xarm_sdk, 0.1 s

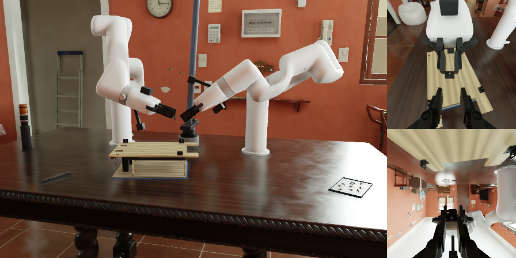R 406 21 224, 0 95 -32, -100 0 0, 19. L 402 100 217, 0 -80 -60, -100 0 0, 31. Camera 1505 368 386, -96 -22 -19, -22 97 1
right.set_servo_cartesian([405.7, 21.4, 223.7, 179.2, 71.2, -90.8])
right.set_gripper_position(180)
left.set_servo_cartesian([401.9, 99.6, 216.5, -179.6, -52.8, -90.3])
left.set_gripper_position(300)

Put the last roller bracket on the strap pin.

right.set_servo_cartesian([429.1, 23.1, 219.8, 166.1, 64.5, -105.0])
right.set_gripper_position(107)
left.set_servo_cartesian([400.7, 122.7, 230.9, -183.5, -50.7, -85.2])
left.set_gripper_position(385)
